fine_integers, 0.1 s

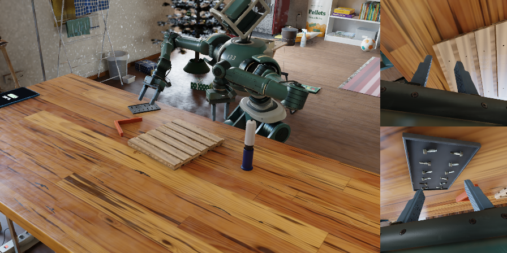R 470 -167 806, 57 30 -77, -47 88 0, 74. L 287 298 893, -2 0 -100, 99 -12 -2, 42. Base. Camera 965 1601 1592, -34 -82 -45, -93 38 2
47030,-16733,80623,-5888,23826,2186,7377,28677,29840,89265,-23445,-20735,156,4220,0,0,0

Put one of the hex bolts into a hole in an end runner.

46393,-16444,81074,-9210,23002,3641,3827,28706,29804,89302,-23418,-20769,99,4220,17,-3,2
